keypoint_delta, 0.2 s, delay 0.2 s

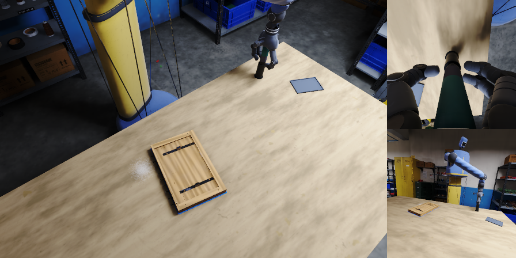R 362 860 1067, 0 100 0, -46 0 89, 48, tips 0 -36 159, 15 34 160, -15 35 160. Base. Camera 954, 0 80 60, 100 -1 0

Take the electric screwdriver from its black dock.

R499499500497500506503500494t500503500i500497499m500497499
